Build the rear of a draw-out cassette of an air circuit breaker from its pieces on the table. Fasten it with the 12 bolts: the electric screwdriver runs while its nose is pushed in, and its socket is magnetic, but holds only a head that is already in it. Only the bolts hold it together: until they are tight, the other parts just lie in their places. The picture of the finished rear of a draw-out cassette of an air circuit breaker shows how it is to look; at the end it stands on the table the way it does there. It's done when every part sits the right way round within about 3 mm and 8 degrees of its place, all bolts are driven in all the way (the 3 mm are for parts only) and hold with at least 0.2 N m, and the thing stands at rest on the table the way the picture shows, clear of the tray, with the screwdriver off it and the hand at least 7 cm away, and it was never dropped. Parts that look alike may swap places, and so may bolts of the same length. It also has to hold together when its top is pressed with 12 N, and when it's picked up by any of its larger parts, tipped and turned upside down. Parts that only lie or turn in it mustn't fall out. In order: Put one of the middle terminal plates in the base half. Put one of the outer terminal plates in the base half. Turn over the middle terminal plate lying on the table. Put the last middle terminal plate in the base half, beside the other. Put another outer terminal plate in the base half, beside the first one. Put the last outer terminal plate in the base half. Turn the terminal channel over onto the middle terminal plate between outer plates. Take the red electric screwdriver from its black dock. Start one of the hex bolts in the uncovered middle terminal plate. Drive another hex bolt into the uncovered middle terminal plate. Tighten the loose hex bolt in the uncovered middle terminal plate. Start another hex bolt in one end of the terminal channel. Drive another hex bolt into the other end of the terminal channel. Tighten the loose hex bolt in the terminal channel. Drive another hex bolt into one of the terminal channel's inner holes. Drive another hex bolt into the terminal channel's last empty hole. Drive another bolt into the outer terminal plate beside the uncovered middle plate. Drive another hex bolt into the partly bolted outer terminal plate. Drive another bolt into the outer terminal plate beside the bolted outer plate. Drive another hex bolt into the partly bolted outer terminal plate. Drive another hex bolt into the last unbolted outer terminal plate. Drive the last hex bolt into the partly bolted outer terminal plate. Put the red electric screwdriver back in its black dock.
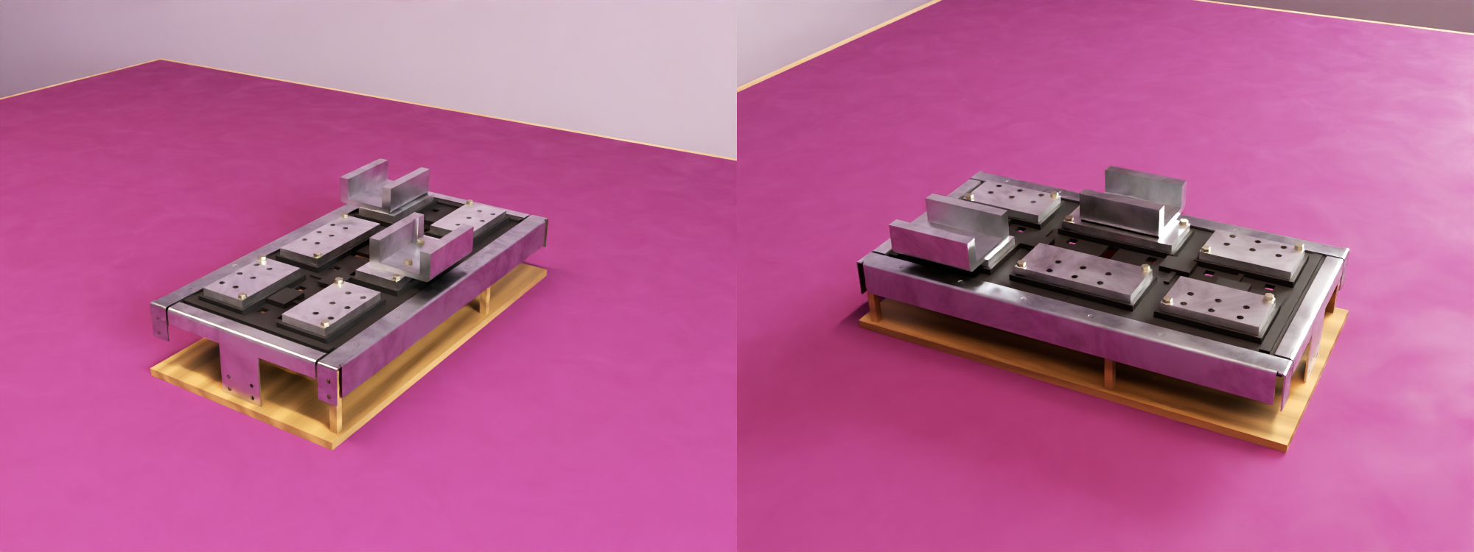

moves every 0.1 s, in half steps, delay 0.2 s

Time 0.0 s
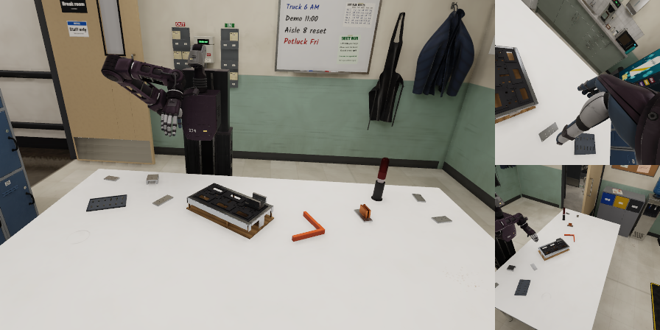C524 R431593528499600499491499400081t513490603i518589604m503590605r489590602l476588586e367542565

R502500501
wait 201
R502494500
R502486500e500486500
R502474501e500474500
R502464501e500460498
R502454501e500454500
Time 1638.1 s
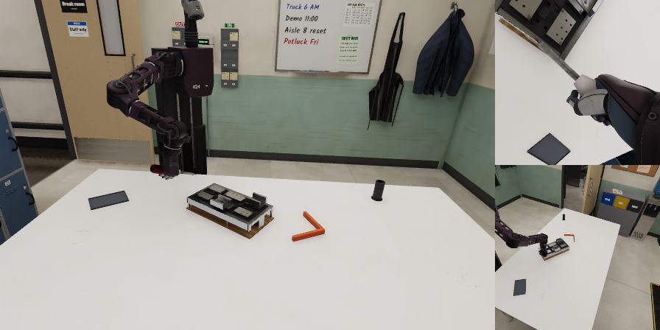C524 R423636508438570535541567439000t530553587i516529560m505527560r493524557l482524554e382561530

R560484457476466504500e557474482
R564486456474468504500e562476485
R563488454474468504500
R563488454474468504500l500511484
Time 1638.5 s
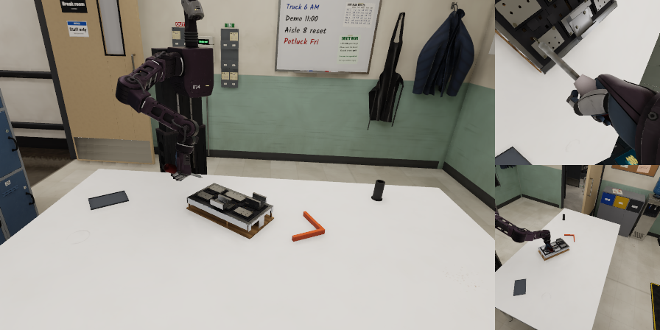C524 R435632497431572508554559440000t530553587i516529560m505527560r493524557l482524554e393556526

R563490454474468504500
R565488454474468504500e551502498
R566488456474468504500
R568486457474468504500m500511490
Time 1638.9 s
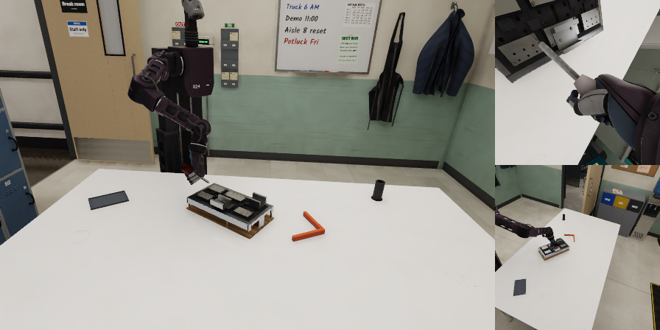C524 R448630486430568480565551444000t530553587i516529560m505527560r493524557l482524554e405555525

R569488461474470504500
R569486469472470505500
R570484475471472507500
R571484477471472507500
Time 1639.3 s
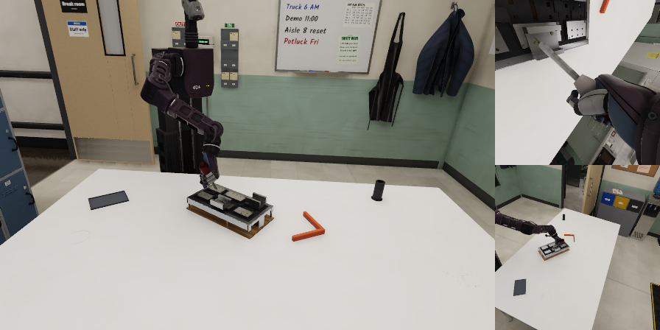C524 R462628476434560454575544451000t530553587i516529560m505527560r493524557l482524554e416556525

R569486478471472507500
R565486478473472506500
R562486477473472506500r499511488l499510484
R558488478477476506500
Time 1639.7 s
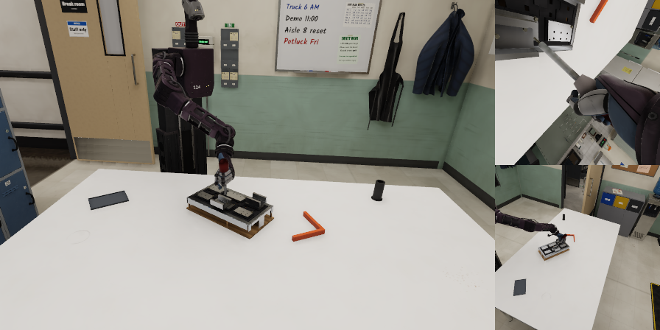C524 R476624470443544431581540457000t530553587i516529560m505527560r493524557l482524554e427559528

R549490480479480505500
R534498488484484504500
R519506495490490500500
R506516501496494499500
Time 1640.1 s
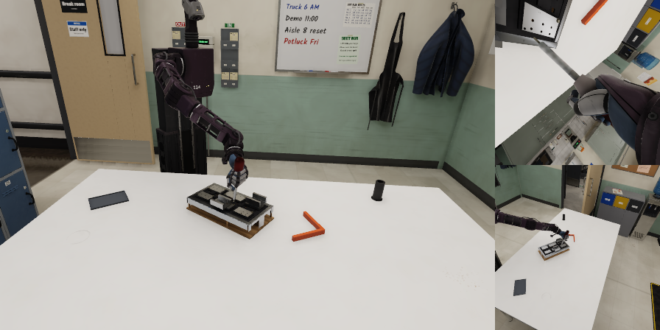C524 R488622465453529417586537464000t530553587i516529560m505527560r493524557l482524554e436562532

R503520505
R499520506
R498522509
R496516507r498512489
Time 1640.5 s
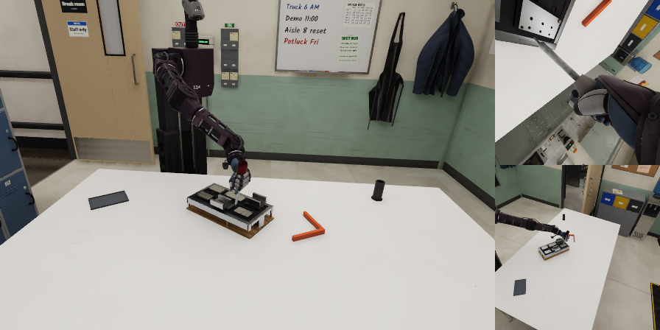C524 R490625464456526414587536466000t530553587i516529560m505527560r493524557l482524554e439566534

hold
R499498504
hold
hold
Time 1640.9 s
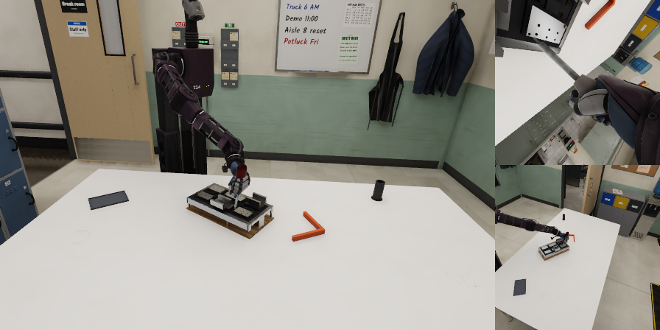C524 R489628465456526414587536466000t530553587i516529560m505527560r493524557l482524554e439568536

hold
hold
hold
hold
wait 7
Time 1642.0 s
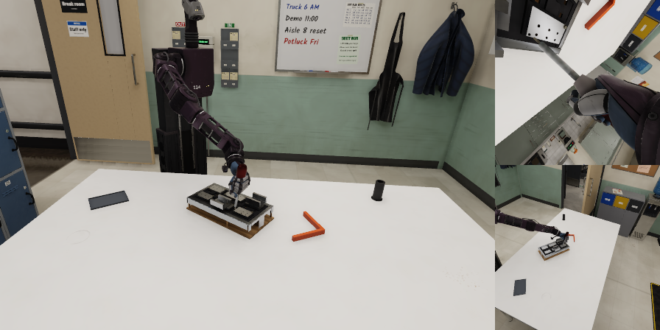C524 R489628465456526414587536466000t530553587i516529560m505527560r493524557l482524554e439568536

hold
R499498504
R497500507500498498500
R496502509498498499500
R498502509
Rr499511488
R501500504m499511489
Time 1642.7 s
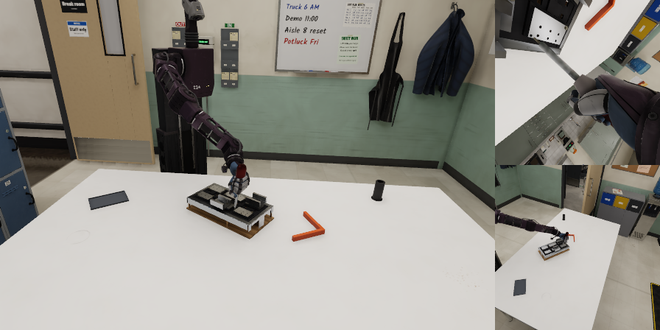C524 R489628466457526414587535467000t530553587i516529560m505527560r493524557l482524554e438568535

hold
R499500504
R499500504
hold
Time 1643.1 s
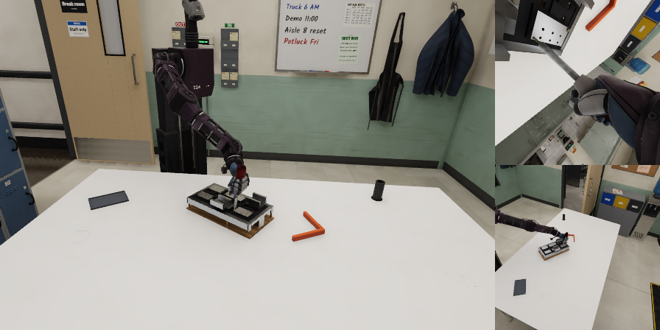C524 R489629466457525413587535467000t530553587i516529560m504527560r493524557l482524554e438569536

R501500504
R501500504l500511484
R499502504
Rm500511490
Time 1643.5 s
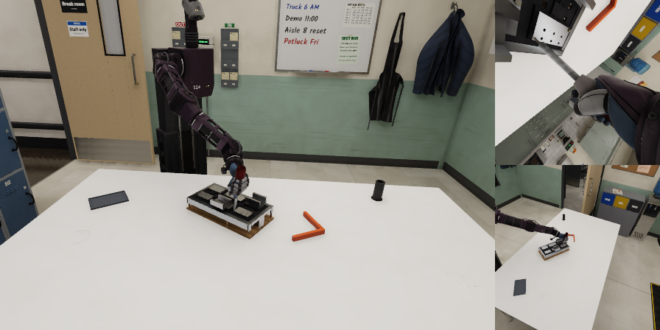C524 R489630466457525413587535467000t530553587i516529560m504527560r493524557l482524554e438569536

R501496504
hold
Rr499512489
hold
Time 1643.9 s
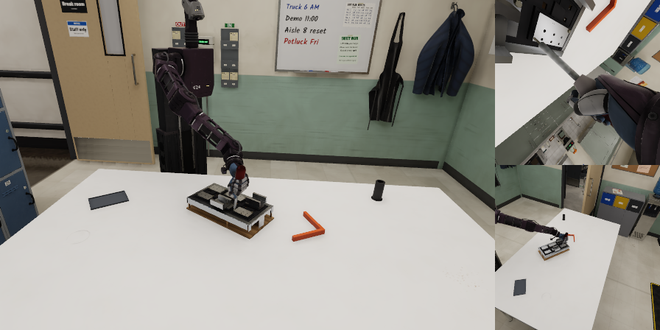C524 R489630466457526414587535467000t530553587i516529560m505527560r493524557l482524554e438569536

hold
hold
hold
hold
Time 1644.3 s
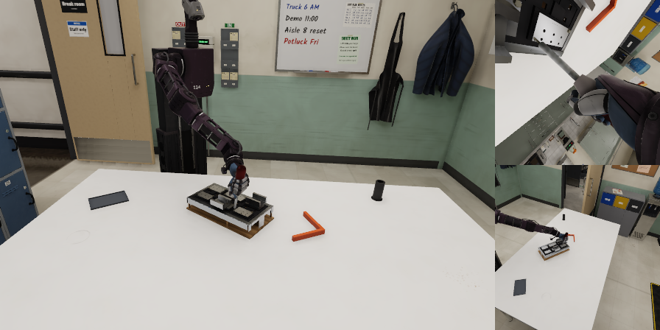C524 R489630466457525413587535467000t530553587i516529560m505527560r493524557l482524554e438569536

Rl499510484
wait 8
R499498502r498511489
R497498503500502500500
hold
R500498502
hold
hold
R500498502
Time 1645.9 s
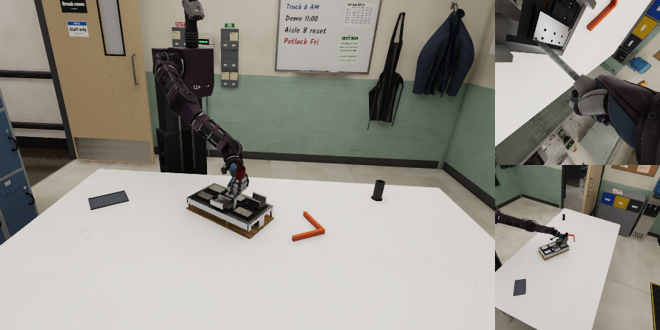C524 R488630466456525414587536466000t530553587i516529560m505527560r492524557l482524554e439569536

R502498501
R502498500
R502498500
R502496500
R500496500498500499500
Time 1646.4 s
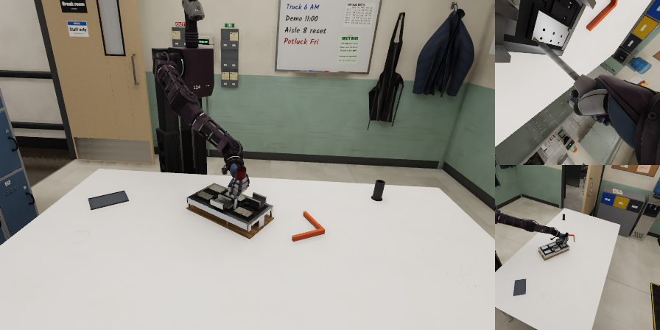C524 R489630466456525414587536466000t530553587i516529560m505527560r492524557l482524554e439570536

R497494507493500496500
R494494516486500493500
R489492521481500490500
R487490524478500487500
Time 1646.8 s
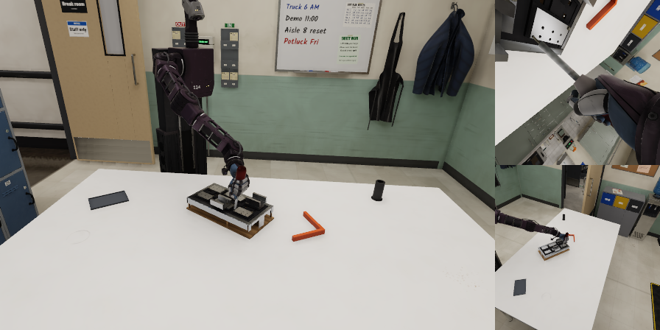C524 R489630466456524413587534466000t530553587i516529560m505527560r492524557l482524554e439570537

R485490524478500487500
R487492524479500489500r499512488
R490496519484502492500
R495498514491502496500
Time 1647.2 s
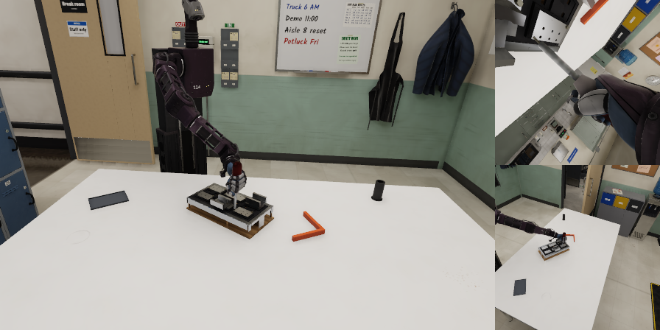C524 R486628469458516411590522462000t530553587i516529560m505527560r492524557l482524554e435571535

R498498509496500499500
hold
R499498502
Rr499512489
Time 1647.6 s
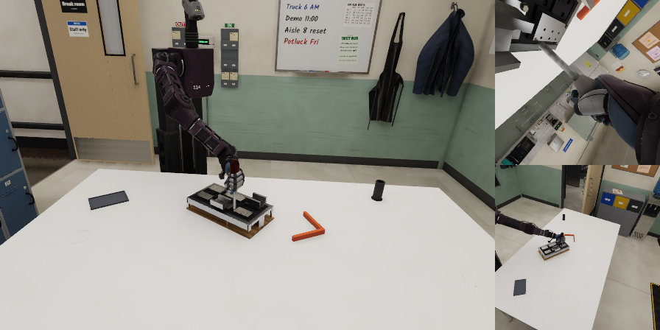C524 R485628472458510410590516460000t530553587i516529560m505527560r493524557l482524554e434573535

hold
hold
hold
Ri502509485
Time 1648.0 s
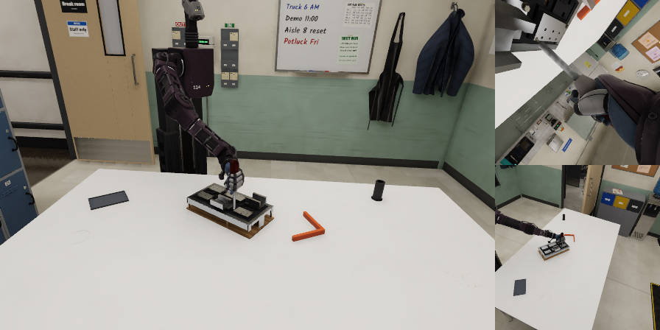C524 R485628472458510410590515460000t530553587i516529560m505527560r493524557l482524554e434573535

hold
hold
Rl500511484
Ri501509485
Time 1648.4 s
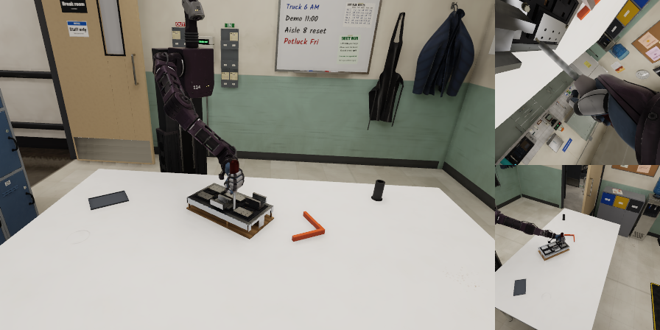C524 R485628472458510410590515460000t530553587i517529560m505527560r493524557l482524554e434573535

hold
hold
hold
hold
hold
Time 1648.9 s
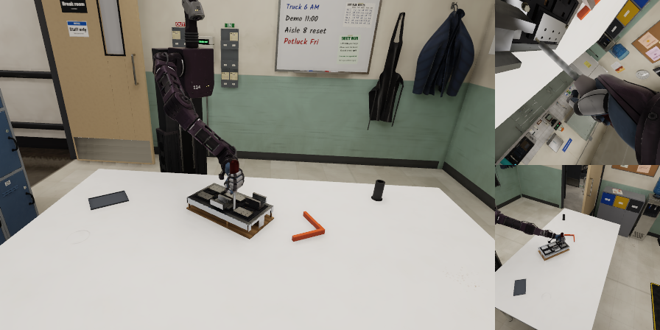C524 R485628472458510410590515460000t530553587i517529560m505527560r493524557l482524554e434573535

hold
R501498504
R501500504
R503500505r498511488l499510484
hold
R503498505
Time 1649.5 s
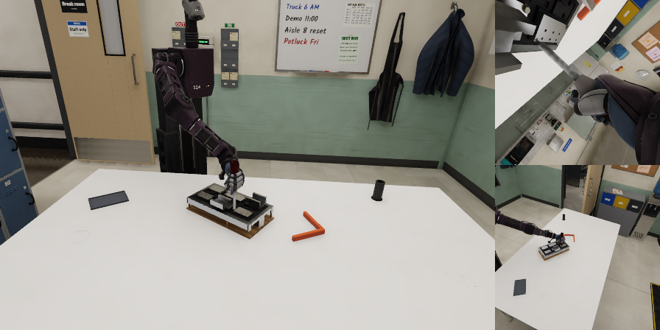C524 R485628472458510410590515460000t530553587i517529560m505527560r493524557l482524554e434573535

R501500506
R499500506
R497498505
R497498503
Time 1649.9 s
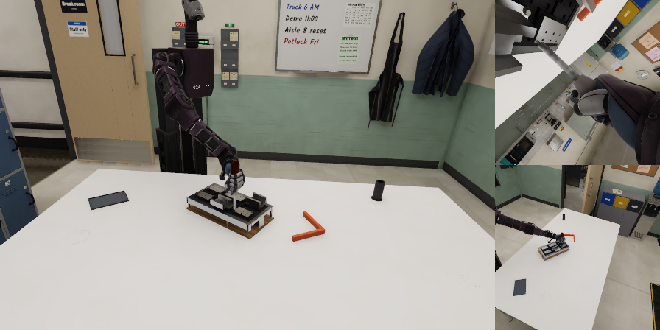C524 R485629472458509410590516460000t530553587i516529560m505527560r492524557l482524554e434574536

R498498500
hold
R500498502502500500500
R500498502
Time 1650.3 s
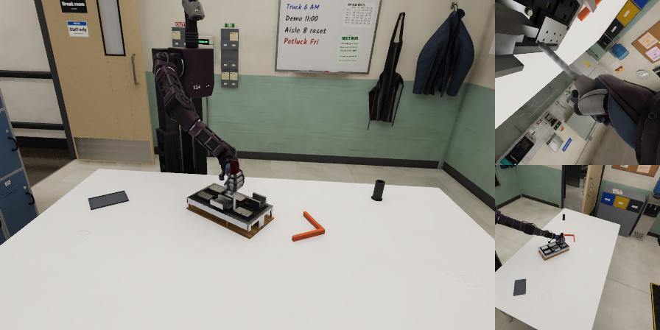C524 R485629472458509410590515460000t530553587i516529560m505527560r492524557l482524554e434574536

Rr499512489
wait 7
R501498504
R501502504
R501504504
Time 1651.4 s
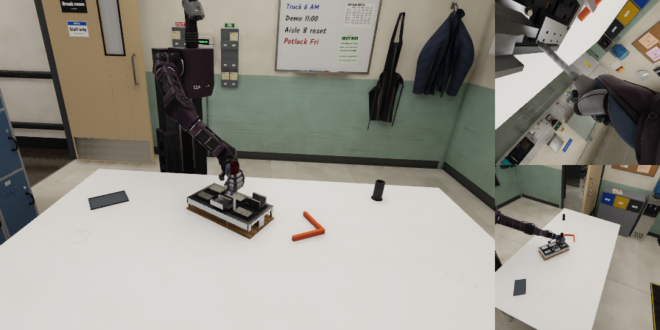C524 R485629472458510410590516460000t530553587i516529560m505527560r493524557l482524554e434574536

R501506504
hold
R501506504
hold
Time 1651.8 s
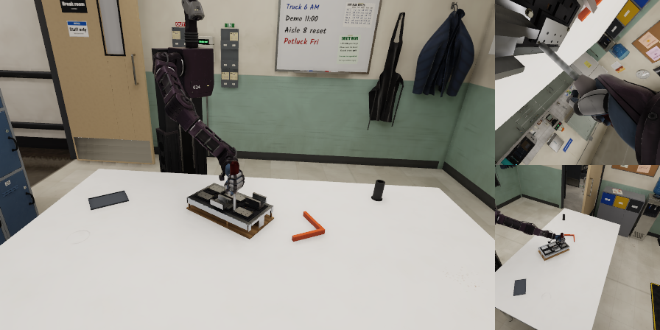C524 R485629472458510410590515460000t530553587i516529560m505527560r493524557l482524554e434574536

hold
R499506506m500511490
hold
R501504504
R501504504
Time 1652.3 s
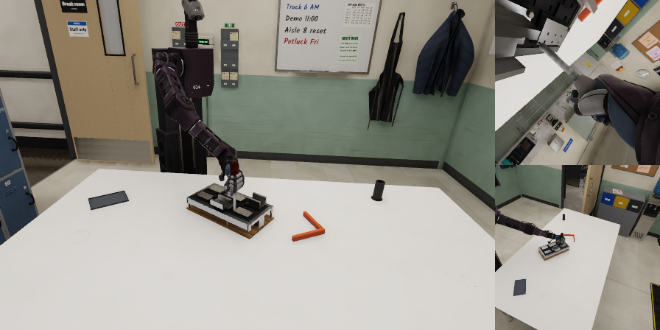C524 R485630472458510410590515460000t530553587i516529560m505527560r493524557l482524554e434575536

R501506504
hold
hold
R501504504
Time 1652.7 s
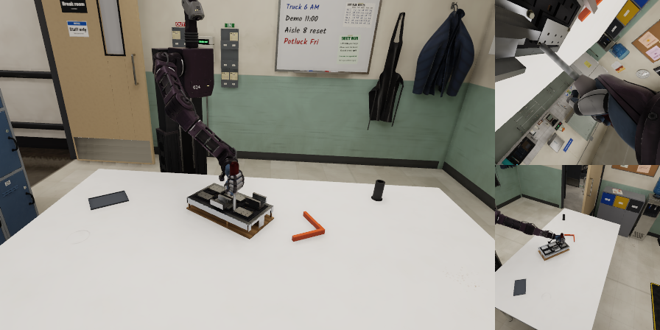C524 R485630472458510410590515460000t530553587i517529560m505527560r493524557l482524554e434575536

hold
Re471548515
Ri500509484
hold
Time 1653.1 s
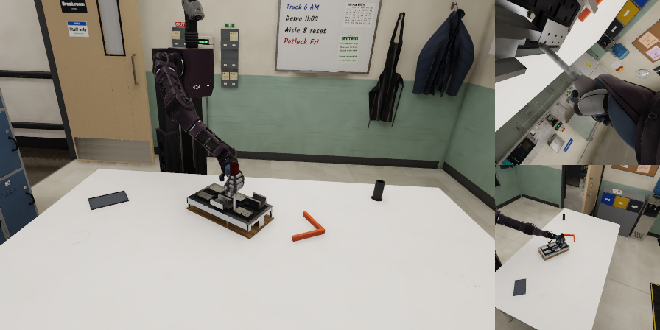C524 R485630472458511410590515460000t530553587i517529560m505527560r493524557l482524554e434575536

R501504504
R503506503i501509484
hold
hold
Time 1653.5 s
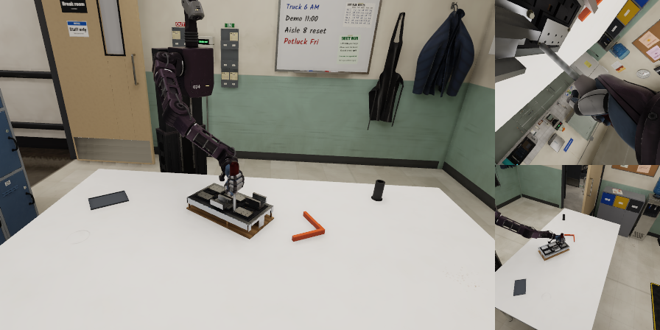C524 R485630472458511410590515460000t530553587i516529560m505527561r493524557l482524554e431580538

R501506504l500511484
hold
hold
hold
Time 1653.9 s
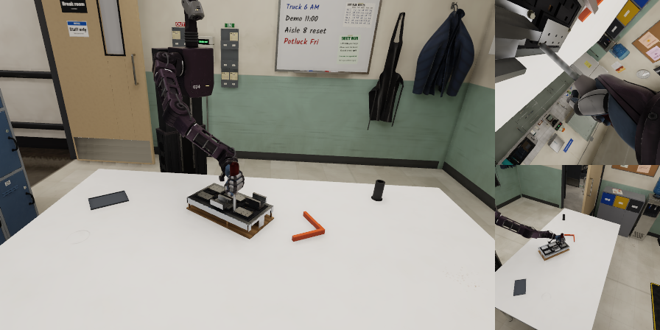C524 R485630472458511410590515460000t530553587i516529560m505527561r493524557l482524554e431580538

Rr499511488
hold
hold
Rm500511489e487534515
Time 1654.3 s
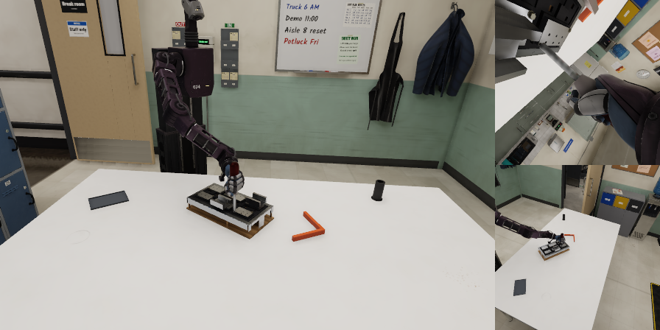C524 R485630472458511410590515460000t530553587i516529560m505527560r493524557l482524554e431581538

hold
hold
R501504504
R501506504
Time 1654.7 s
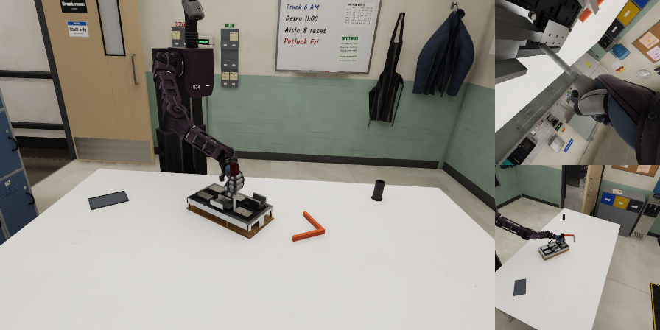C524 R485630472458511410590515460000t530553587i516529560m505527560r493524557l482524554e429584540

hold
hold
Rm499511490
Rl499510484
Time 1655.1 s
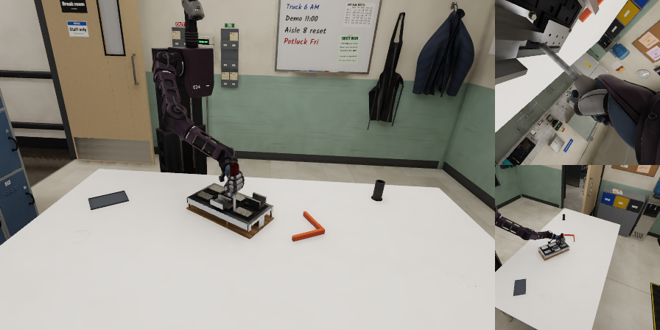C524 R485630472458511410590515460000t530553587i516529560m505527560r493524557l482524554e429584540

hold
R501506504i502509484
hold
hold
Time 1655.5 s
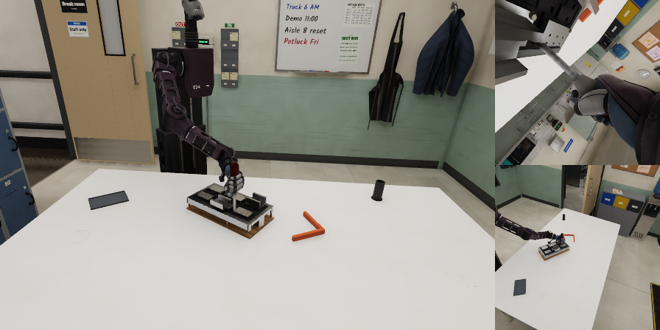C524 R485631472458511410590515460000t530553587i516529560m504527560r493524557l482524554e429584540

hold
Rr498512489
hold
Rm500511490
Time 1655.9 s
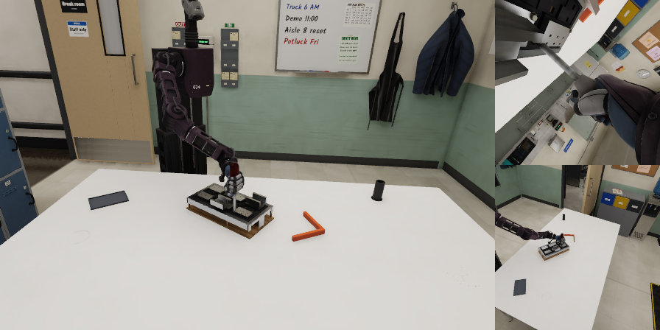C524 R485631472458511410590515460000t530553586i517529560m504527560r493524557l482524554e429585540

R501506504
hold
Rr499512489
hold
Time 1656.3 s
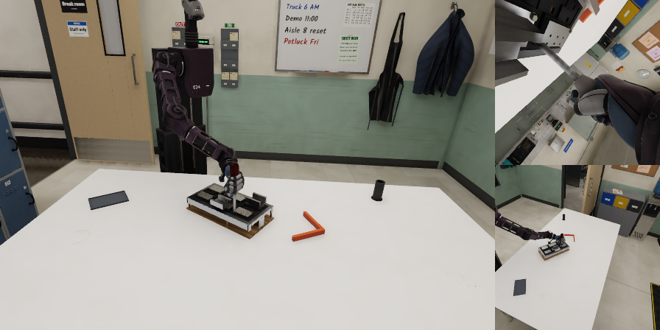C524 R485631472458511410590515460000t530553586i517529560m504527560r492524557l482524554e429585540

Ri501509485
hold
hold
Ri501509484
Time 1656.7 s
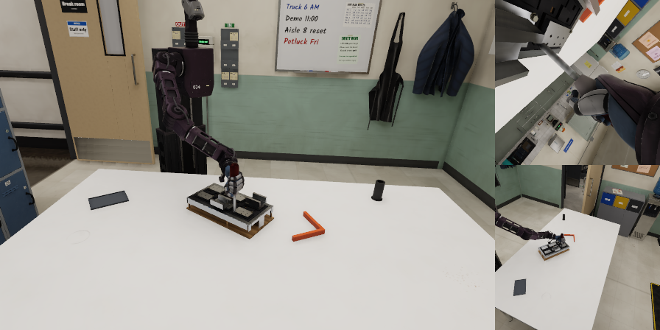C524 R485631472458511410590515460000t530553586i517529560m504527561r493524557l482524554e429585540

R501506504
Rr499511488
hold
Rm500510489
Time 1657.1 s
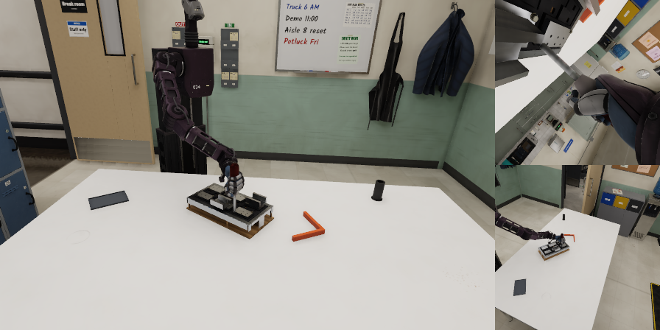C524 R485631472458511410590515460000t530553586i516529560m504527561r493524557l482524554e429585540

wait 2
Re484566547
R501504504
R497502505
R499498506
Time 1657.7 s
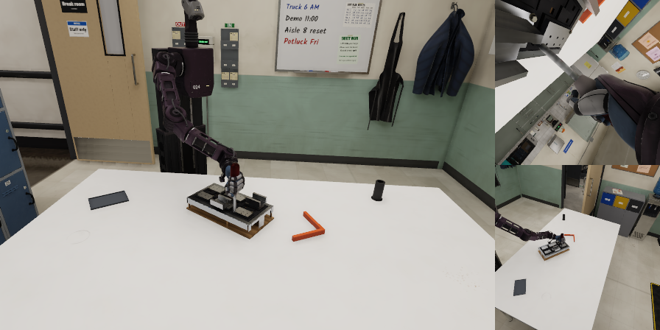C524 R485631472459511410591516461000t530553586i516529560m505527560r493524557l482524554e428587542

R501496504l500511484
R499494504
R499490504m500511490
R499484504
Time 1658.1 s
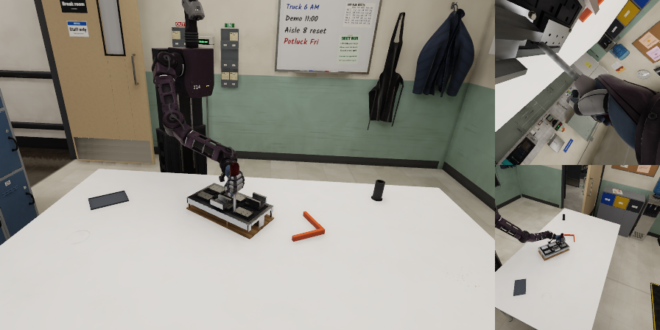C524 R485630472458511410590515460000t530553586i516529560m505527560r493524557l482524554e426593546

R499478504
R499480502
R500484500
hold
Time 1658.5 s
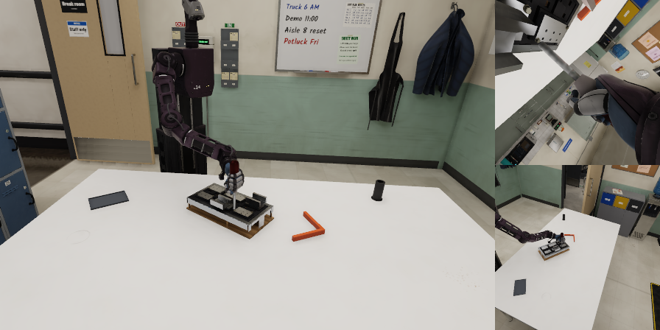C524 R485628472458510410590515460000t530553586i516529560m505527560r493524557l482524554e425592545

R500494502
hold
hold
hold
hold
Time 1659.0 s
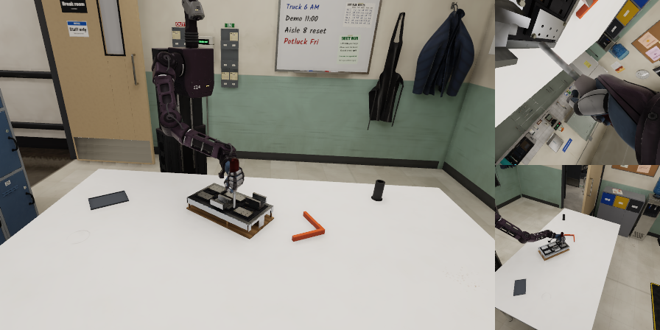C524 R485626472458510410590516460000t530553586i516529560m505527560r493524557l482524554e424592544

hold
hold
R501496504
hold
Rl499510484
hold
hold
hold
Rr499512489
Ri501510485
hold
hold
hold
hold
hold
Rm499511490r498512489
hold
hold
hold
hold
hold
Rm500511490
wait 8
Rr499512489
Rl500511484
hold
hold
hold
hold
hold
hold
Ri502509485
Rm500511490
Rl499510484
hold
hold
Rr499511488
R501492504
R501486504
R501474504
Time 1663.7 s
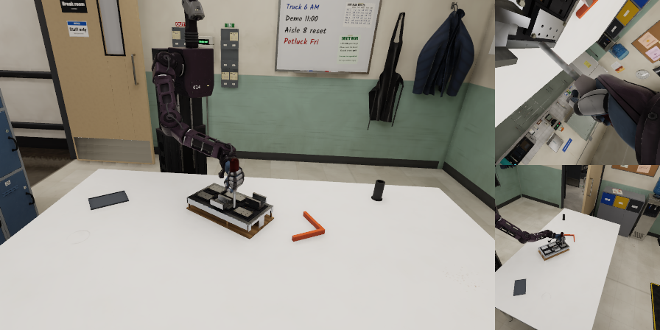C524 R485626472458510410590516460000t530553586i517529560m505527560r493524557l482524554e424592544

R501462504
R501456504
R501456504i501509485
R501462504
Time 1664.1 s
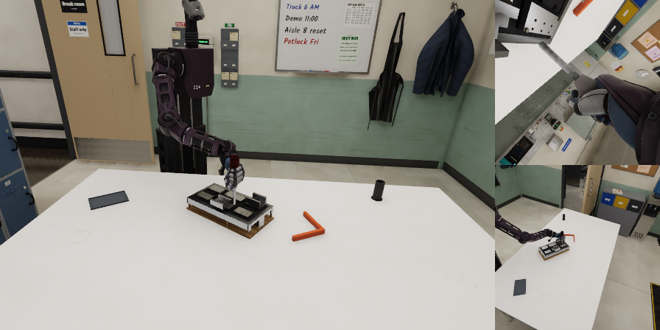C524 R485622472458510410590516460000t530553586i517529560m505527560r493524557l482524554e422591543

R503468503
R502480501
hold
hold
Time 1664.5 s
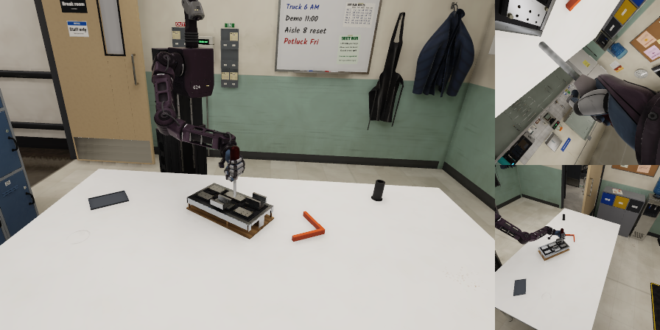C524 R485615472459510410590516460000t530553586i516529560m505527560r493524557l482524554e420589541

hold
Rr498512489
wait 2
B501501500
B502505499
B505509499
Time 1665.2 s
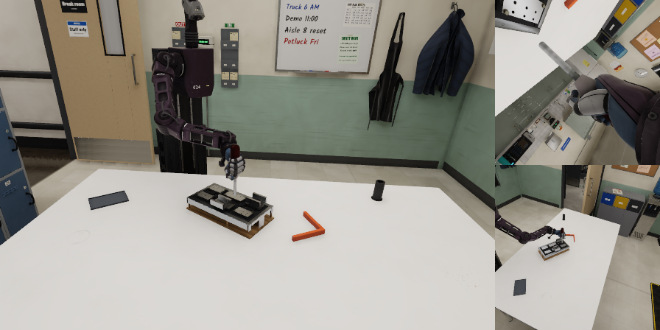C524 R485614472458510410590516460000t530553586i516529560m505527560r492524557l482524554e420589541

R503496505 B507513498
B509517497
B511521496
B513524496
